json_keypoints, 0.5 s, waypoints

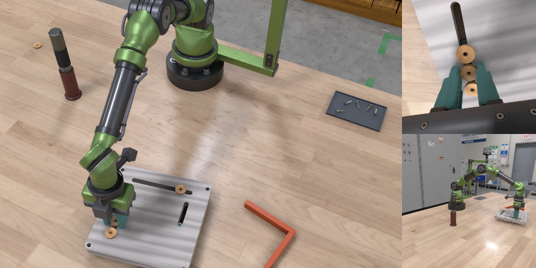R 546 81 52, 0 0 -100, -20 98 0, 24. Camera 917 466 957, -57 -28 -77, -44 90 1
{"arm": {"points": [545.7, 80.9, 172.4, 550.5, 58.8, 52.5, 541.6, 102.2, 52.3]}}

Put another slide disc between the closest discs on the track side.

{"arm": {"points": [545.8, 81.1, 172.2, 552.2, 51.6, 52.3, 540.2, 109.7, 52.0]}}
